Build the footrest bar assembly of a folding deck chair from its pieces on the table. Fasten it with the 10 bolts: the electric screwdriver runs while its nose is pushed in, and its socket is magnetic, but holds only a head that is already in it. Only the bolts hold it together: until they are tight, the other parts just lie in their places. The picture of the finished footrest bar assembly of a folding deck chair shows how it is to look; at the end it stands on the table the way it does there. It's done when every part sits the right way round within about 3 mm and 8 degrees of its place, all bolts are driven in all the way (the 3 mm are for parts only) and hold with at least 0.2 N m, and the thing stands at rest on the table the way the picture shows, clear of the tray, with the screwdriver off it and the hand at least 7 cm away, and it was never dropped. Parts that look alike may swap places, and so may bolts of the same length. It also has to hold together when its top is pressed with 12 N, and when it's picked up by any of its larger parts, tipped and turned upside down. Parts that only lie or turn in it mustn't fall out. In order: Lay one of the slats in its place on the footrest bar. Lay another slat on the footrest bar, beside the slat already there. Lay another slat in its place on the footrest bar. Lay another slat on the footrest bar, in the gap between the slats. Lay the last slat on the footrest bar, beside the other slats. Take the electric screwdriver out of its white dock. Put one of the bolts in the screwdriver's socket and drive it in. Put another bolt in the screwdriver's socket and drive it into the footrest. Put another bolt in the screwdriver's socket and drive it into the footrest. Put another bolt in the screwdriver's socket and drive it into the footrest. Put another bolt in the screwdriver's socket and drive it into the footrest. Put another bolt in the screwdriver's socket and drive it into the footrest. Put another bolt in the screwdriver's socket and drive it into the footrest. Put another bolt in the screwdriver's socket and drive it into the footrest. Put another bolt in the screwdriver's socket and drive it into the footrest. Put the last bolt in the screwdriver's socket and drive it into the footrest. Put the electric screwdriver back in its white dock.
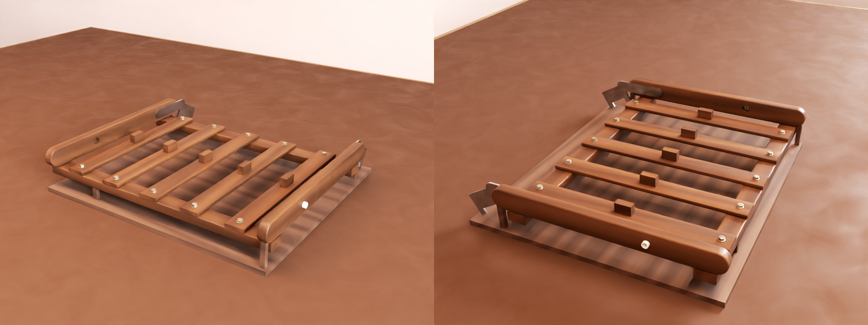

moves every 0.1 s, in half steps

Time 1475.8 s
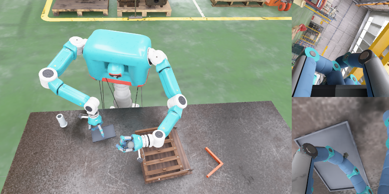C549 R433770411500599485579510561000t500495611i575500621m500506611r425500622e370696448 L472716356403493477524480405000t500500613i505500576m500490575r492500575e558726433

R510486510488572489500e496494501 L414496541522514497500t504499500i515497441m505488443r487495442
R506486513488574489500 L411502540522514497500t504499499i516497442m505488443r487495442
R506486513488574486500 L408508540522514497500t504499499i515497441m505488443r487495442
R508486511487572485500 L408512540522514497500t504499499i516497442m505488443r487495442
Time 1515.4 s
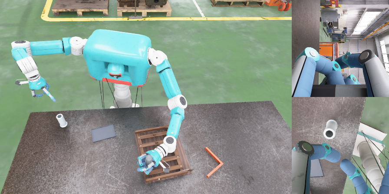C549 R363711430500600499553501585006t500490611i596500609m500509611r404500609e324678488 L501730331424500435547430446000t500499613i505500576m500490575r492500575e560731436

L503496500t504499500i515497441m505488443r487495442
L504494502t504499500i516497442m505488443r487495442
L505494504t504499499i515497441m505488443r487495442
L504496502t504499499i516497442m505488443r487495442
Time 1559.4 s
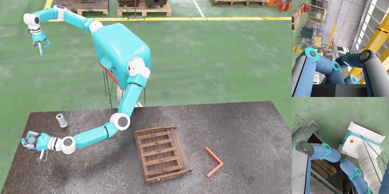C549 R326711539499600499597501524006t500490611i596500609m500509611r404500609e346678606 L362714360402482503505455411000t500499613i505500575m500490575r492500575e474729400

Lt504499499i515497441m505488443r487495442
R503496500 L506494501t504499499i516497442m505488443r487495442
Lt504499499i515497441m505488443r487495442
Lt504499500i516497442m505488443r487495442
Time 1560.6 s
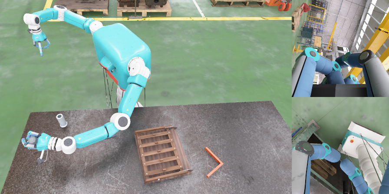C549 R327711539499600499597501524006t500490611i596500609m500509611r404500609e346678606 L362714360402482503505455411000t500500614i505500575m500490575r492500575e474729400

Lt504499499i515497441m505488443r487495442
Lt504499499i516497442m505488443r487495442
Lt504499499i515497441m505488443r487495442
Lt504499500i516497442m505488443r487495442
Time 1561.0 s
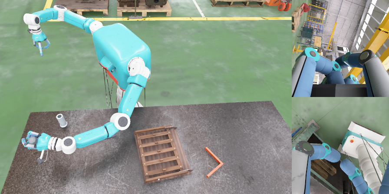C549 R327711539499600499597501524006t500490611i596500609m500509611r404500609e346678606 L362714360402482503505455411000t500499613i505500575m500490575r492500575e474729400

Lt504499500i515497441m505488443r487495442
Lt504499500i516497442m505488443r487495442
Lt504499499i515497441m505488443r487495442
Lt504499499i516497442m505488443r487495442
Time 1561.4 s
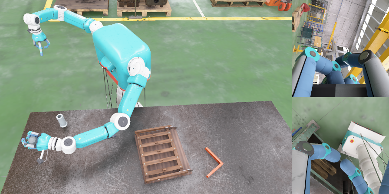C549 R327711539499600499597501524006t500490611i596500609m500509611r404500609e346678606 L362714360402482503505455411000t500500613i505500575m500490575r492500575e474729400

Lt504499499i515497441m505488443r487495442
Lt504499500i516497442m505488443r487495442
Lt504499500i515497441m505488443r487495442
Lt504499500i516497442m505488443r487495442
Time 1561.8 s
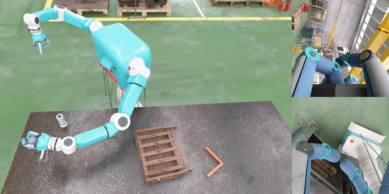C549 R327711539499600499597501524006t500490611i596500609m500509611r404500609e346678606 L362714360402482503505455411000t500500614i505500575m500490575r492500575e474729400

Lt504499499i515497441m505488443r487495442
Lt504499499i516497442m505488443r487495442
Lt504499499i515497441m505488443r487495442
Lt504499499i516497442m505488443r487495442
Lt504499500i515497441m505488443r487495442
Lt504499500i516497442m505488443r487495442
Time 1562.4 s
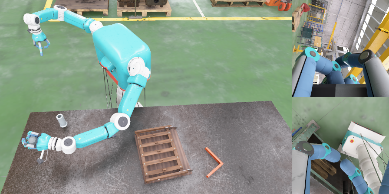C549 R327711539499600499597501524006t500490611i596500609m500509611r404500609e346678606 L362714360402482503505455411000t500500614i505500575m500490575r492500575e474729400

Lt504499500i515497441m505488443r487495442
Lt504499499i516497442m505488443r487495442
L502494503t504499499i515497441m505488443r487495442
L503492508498502497500t504499499i516497442m505488443r487495442
L504488517497504495500t504499500i515497441m505488443r487495442
L504478534494508492500t504499500i516497442m505488443r487495442
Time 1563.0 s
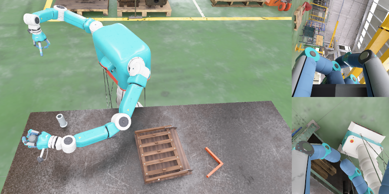C549 R327711539499600499597501524006t500490611i596500609m500509611r404500609e346678606 L362713363401484506503454411000t500500613i505500575m500490575r492500575e475728399

L504472551489512488500t504499500i515497441m505488443r487495442
L505464570487518485500t504499499i516497442m505488443r487495442
L509460582487524485500t504499499i515497441m505488443r487495442
L510464588485528486500t504499499i516497442m505488443r487495442
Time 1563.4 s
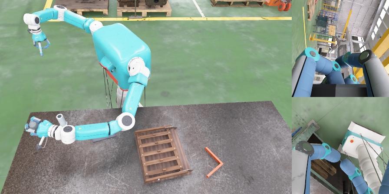C549 R327711539499600499597501524006t500490611i596500609m500509611r404500609e346678606 L363706379402495521485446417000t500500613i505500575m500490575r492500575e482721394

L510472591484530487500t504499499i515497441m505488443r487495442
L507478593483532490500t504499500i516497442m505488443r487495442
L507480597485534493500t504499500i515497441m505488443r487495442
L507488597489534498500t504499500i516497442m505488443r487495442
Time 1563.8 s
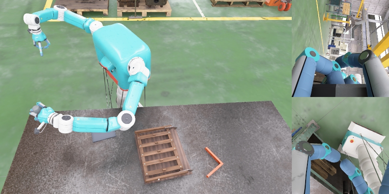C549 R327711539499600499597501524006t500490611i596500609m500509611r404500609e346678606 L364703400410504544463439430000t500500614i505500575m500490575r492500575e482715392

L508498595491534501500t504499499i515497441m505488443r487495442
L509504594491534504500t504499499i516497442m505488443r487495442
L511508595493534507500t504499499i515497441m505488443r487495442
L509516589496532508500t504499499i516497442m505488443r487495442
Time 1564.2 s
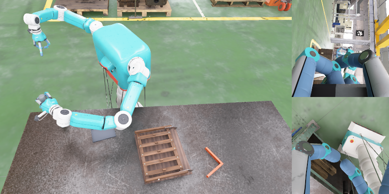C549 R327711539499600499597501524006t500490611i596500609m500509611r404500609e346678606 L366705421424503565450434444000t500499613i505500575m500490575r492500575e478718394

L504522583497528510500t504499500i515497441m505488443r487495442
L500524566499522508500t504499500i516497442m505488443r487495442
L499522547499516506500t504499500i515497441m505488443r487495442
L498516526500508503500t504499499i516497442m505488443r487495442
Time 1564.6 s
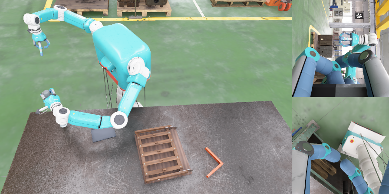C549 R327711539499600499597501524006t500490611i596500609m500509611r404500609e346678606 L366711434434499575446430452000t500500613i505500575m500490575r492500575e472725399

L501510512498504501500t504499499i515497441m505488443r487495442
Lt504499499i516497442m505488443r487495442
L501498502t504499499i515497441m505488443r487495442
Lt504499500i516497442m505488443r487495442
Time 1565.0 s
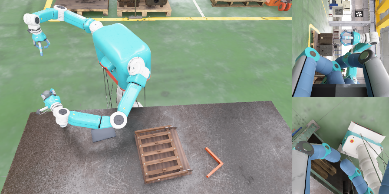C549 R327711539499600499597501524006t500490611i596500609m500509611r404500609e346678606 L366712435435499576446430453000t500499613i505500575m500490575r492500575e471727400

Lt504499500i515497441m505488443r487495442
Lt504499500i516497442m505488443r487495442
Lt504499499i515497441m505488443r487495442
Lt504499499i516497442m505488443r487495442
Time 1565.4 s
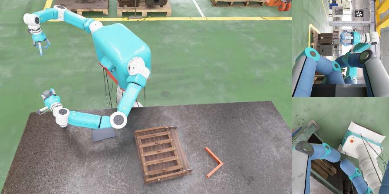C549 R327711539499600499597501524006t500490611i596500609m500509611r404500609e346678606 L366712435435499576446430453000t500499613i505500575m500490575r492500575e471727400

Lt504499499i515497441m505488443r487495442
Lt504499499i516497442m505488443r487495442
Lt504499500i515497441m505488443r487495442
Lt504499500i516497442m505488443r487495442
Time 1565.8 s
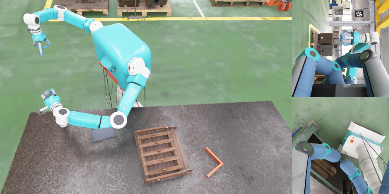C549 R327711539499600499597501524006t500490611i596500609m500509611r404500609e346678606 L366712435435499576446430453000t500499613i505500575m500490575r492500575e471727400

Lt504499500i515497441m505488443r487495442
Lt504498499i516497442m505488443r487495442
Lt504498499i515497441m505488443r487495442
Lt504498499i516497442m505488443r487495442
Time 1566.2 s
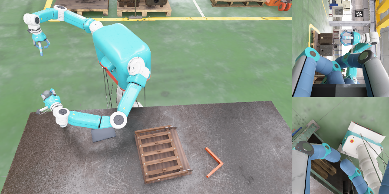C549 R327711539499600499597501524006t500490611i596500609m500509611r404500609e346678606 L366712435435499576446430453000t500499613i505500575m500490575r492500575e471727400

Lt504499499i515497441m505488443r487495442
Lt504499499i516497442m505488443r487495442
Lt504499500i515497441m505488443r487495442
Lt504499500i516497442m505488443r487495442
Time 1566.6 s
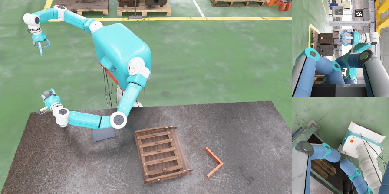C549 R327711539499600499597501524006t500490611i596500609m500509611r404500609e346678606 L366712435435499576446430453000t500499613i505500575m500490575r492500575e471727400

Lt504499500i515497441m505488443r487495442
Lt504499499i516497442m505488443r487495442
Lt504499499i515497441m505488443r487495442
Lt504499499i516497442m505488443r487495442
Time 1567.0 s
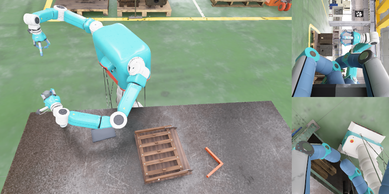C549 R327711539499600499597501524006t500490611i596500609m500509611r404500609e346678606 L366712435435499576446430453000t500499613i505500575m500490575r492500575e471727400

Lt504499500i515497441m505488443r487495442
Lt504499500i516497442m505488443r487495442
Lt504499500i515497441m505488443r487495442
Lt504499499i516497442m505488443r487495442
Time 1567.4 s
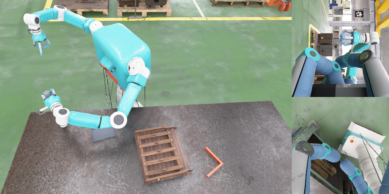C549 R327711539499600499597501524006t500490611i596500609m500509611r404500609e346678606 L366712435435499576446430453000t500499614i505500575m500490575r492500575e471727400

Lt504499499i515497441m505488443r487495442
Lt504499499i516497442m505488443r487495442
Lt504499500i515497441m505488443r487495442
Lt504499500i516497442m505488443r487495442
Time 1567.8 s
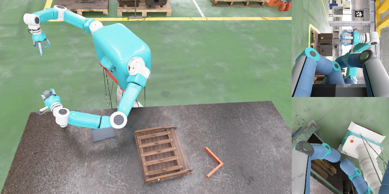C549 R327711539499600499597501524006t500490611i596500609m500509611r404500609e346678606 L366712435435499576446430453000t500499613i505500575m500490575r492500575e471727400

Lt504499500i515497441m505488443r487495442
Lt504499499i516497442m505488443r487495442
Lt504499499i515497441m505488443r487495442
Lt504499499i516497442m505488443r487495442
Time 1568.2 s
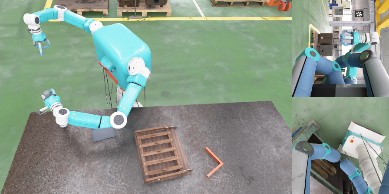C549 R327711539499600499597501524006t500490611i596500609m500509611r404500609e346678606 L366712435435499576446430453000t500499613i505500575m500490575r492500575e471727400

Lt504499500i515497441m505488443r487495442
Lt504499500i516497442m505488443r487495442
Lt504499500i515497441m505488443r487495442
Lt504499499i516497442m505488443r487495442
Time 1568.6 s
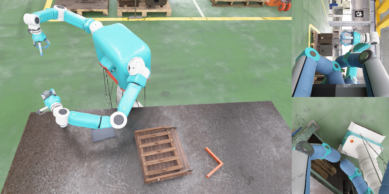C549 R327711539499600499597501524006t500490611i596500609m500509611r404500609e346678606 L366712435435499576446430453000t500500614i505500575m500490575r492500575e471727400

Lt504499499i515497441m505488443r487495442
Lt504499499i516497442m505488443r487495442
Lt504499500i515497441m505488443r487495442
Lt504499500i516497442m505488443r487495442
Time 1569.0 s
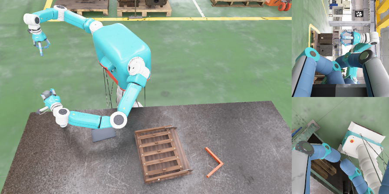C549 R327711539499600499597501524006t500490611i596500609m500509611r404500609e346678606 L366712435435499576446430453000t500500614i505500575m500490575r492500575e471727400

Lt504499500i515497441m505488443r487495442
Lt504499499i516497442m505488443r487495442
Lt504499499i515497441m505488443r487495442
L502500503t504499499i516497442m505488443r487495442
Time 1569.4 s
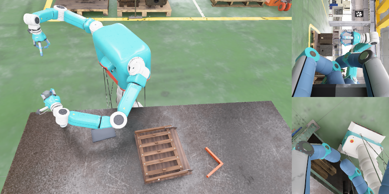C549 R327711539499600499597501524006t500490611i596500609m500509611r404500609e346678606 L366712435435499576446430453000t500500613i505500575m500490575r492500575e471727400

L502508503t504499499i515497441m505488443r487495442
L502522503497500500500t504499500i516497442m505488443r487495442
L504534502t504499500i515497441m505488443r487495442
L505548504t504499500i516497442m505488443r487495442
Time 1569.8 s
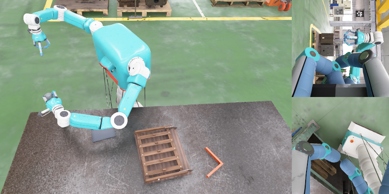C549 R327711539499600499597501524006t500490611i596500609m500509611r404500609e346678606 L366719435435499576446430454000t500500614i505500575m500490575r492500575e472729401

L502556503t504499499i515497441m505488443r487495442
L502560499t504499499i516497442m505488443r487495442
L502554499t504499499i515497441m505488443r487495442
L502546499t504499499i516497442m505488443r487495442
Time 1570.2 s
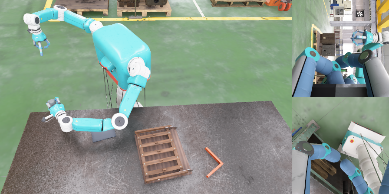C549 R327711539499600499597501524006t500490611i596500609m500509611r404500609e346678606 L366732435435499576446430453000t500500613i505500575m500490575r492500575e472736404

L501534502t504499500i515497441m505488443r487495442
L502520503t504499500i516497442m505488443r487495442
L502508503t504499500i515497441m505488443r487495442
Lt504499499i516497442m505488443r487495442
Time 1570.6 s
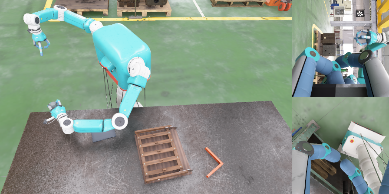C549 R327711539499600499597501524006t500490611i596500609m500509611r404500609e346678606 L366737435435499576446430454000t500500614i505500575m500490575r492500575e472738406

Lt504499499i515497441m505488443r487495442
L501496502t504499499i516497442m505488443r487495442
Lt504499499i515497441m505488443r487495442
Lt504499500i516497442m505488443r487495442
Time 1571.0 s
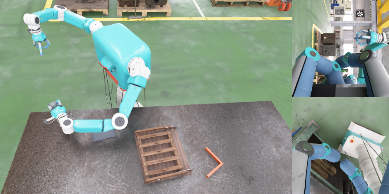C549 R327711539499600499597501524006t500490611i596500609m500509611r404500609e346678606 L366737435435500576446430454000t500499613i505500575m500490575r492500575e472738406

Lt504499500i515497441m505488443r487495442
Lt504499500i516497442m505488443r487495442
Lt504499499i515497441m505488443r487495442
Lt504499499i516497442m505488443r487495442
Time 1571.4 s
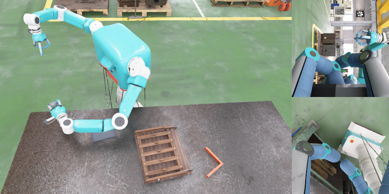C549 R327711539499600499597501524006t500490611i596500609m500509611r404500609e346678606 L366737435435500576446430454000t500500613i505500575m500490575r492500575e472738406

L501500502t504499499i515497441m505488443r487495442
L501504502t504499499i516497442m505488443r487495442
L501506502t504499500i515497441m505488443r487495442
L501506502t504499500i516497442m505488443r487495442
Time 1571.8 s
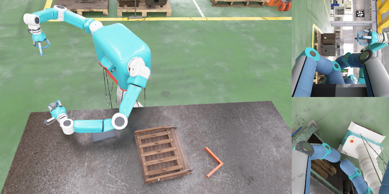C549 R327711539499600499597501524006t500490611i596500609m500509611r404500609e346678606 L366739435435499576446430454000t500499613i505500575m500490575r492500575e472739407

L501508502t504499500i515497441m505488443r487495442
L503508500t504499499i516497442m505488443r487495442
Lt504499499i515497441m505488443r487495442
Lt504499499i516497442m505488443r487495442
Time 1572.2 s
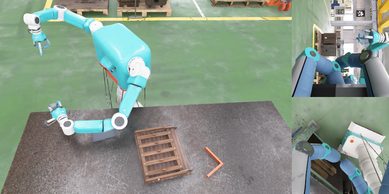C549 R327711539499600499597501524006t500490611i596500609m500509611r404500609e346678606 L366740435435500576446429454000t500499613i505500575m500490575r492500575e472739407

Lt504499499i515497441m505488443r487495442
Lt504499500i516497442m505488443r487495442
Lt504499500i515497441m505488443r487495442
Lt504499500i516497442m505488443r487495442
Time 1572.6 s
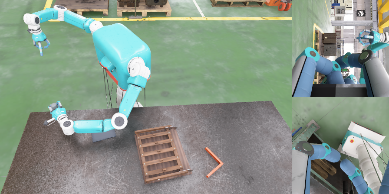C549 R327711539499600499597501524006t500490611i596500609m500509611r404500609e346678606 L366740435435500576446429454000t500499613i505500575m500490575r492500575e472739407

Lt504498499i515497441m505488443r487495442
Lt504498499i516497442m505488443r487495442
L503500500503498500500t500503502i495500447m500508446r505500443
Lt500512507i487500456m500517455r515500452
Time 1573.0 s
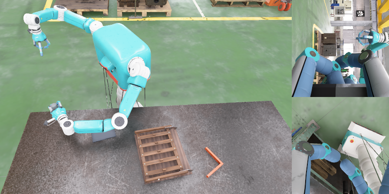C549 R327711539499600499597501524006t500490611i596500609m500509611r404500609e346678606 L366740435435499576447429454000t500501614i505500576m500490575r492500575e472740408

Lt500529513i471500483m500535481r534500479
L502500503t500551512i483500526m500525524r525500521
Lt500554505i527500551m500482551r485500550
Lt500540499i563500542m500445546r440500544
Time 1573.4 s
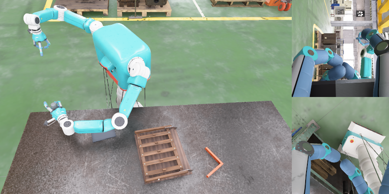C549 R327711539499600499597501524006t500490611i596500609m500509611r404500609e346678606 L366740435435500576446429454048t500555628i513500619m500494612r488500617e472740407

Lt500524495i561500514m500436526r440500516
Lt500513496i549500497m500454503r451500499
Lt500507498i536500488m500474495r476500495
L500498503500500500500i527500488m500486496r488500497
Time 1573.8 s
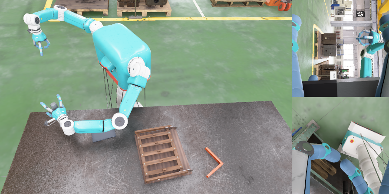C549 R327711539499600499597501524006t500490611i596500609m500509611r404500609e346678606 L366741435435500576446430454126t500572623i578500621m500433625r430500624e472740407

Lt500502500i518500490
Li507500495
Li501500499
Lt500499500i499500500
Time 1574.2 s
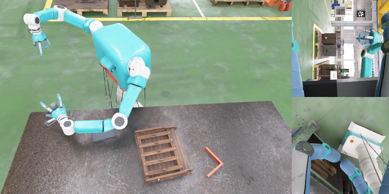C549 R327711539499600499597501524006t500490611i596500609m500509611r404500609e346678606 L366741435435500576446429454126t500574623i585500617m500427623r427500623e472739407

Li497500500
Li497500500
Li497500499
Li497500500
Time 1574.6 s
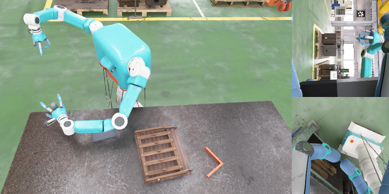C549 R327711539499600499597501524006t500490611i596500609m500509611r404500609e346678606 L366741435435500576446429454126t500573623i580500618m500427623r427500623e472740407

Li496500501
Li494500504
Li494500504
hold
L504498499i496500503
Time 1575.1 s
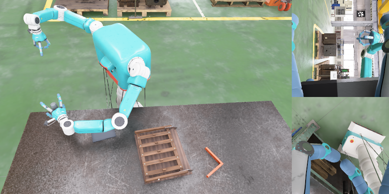C549 R327711539499600499597501524006t500490611i596500609m500509611r404500609e346678606 L366741435435500576446429454126t500573623i574500622m500427623r427500623e472740407

L510498493
L519498479
L529496465
L538494454i500500499
